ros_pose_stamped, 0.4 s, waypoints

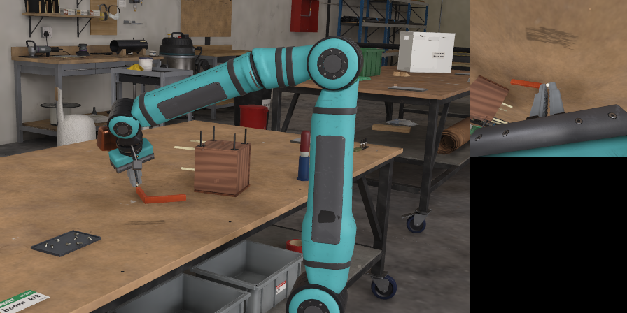R 610 49 114, 24 -45 -86, 46 83 -31, 6. Base. Camera -501 1337 555, 51 -83 -21, -85 -53 3
pose: {position: {x: 0.6095, y: 0.0491, z: 0.1136}, orientation: {x: 0.207, y: 0.943, z: -0.199, w: 0.169}}
gripper: {position: 0.0061}
base: {forward: 0.0000, left: 0.0000, turn_left: 0.000}

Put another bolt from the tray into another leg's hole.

pose: {position: {x: 0.6001, y: -0.1039, z: 0.1514}, orientation: {x: 0.065, y: 0.980, z: -0.182, w: 0.053}}
gripper: {position: 0.0000}
base: {forward: 0.0000, left: 0.0002, turn_left: 0.000}
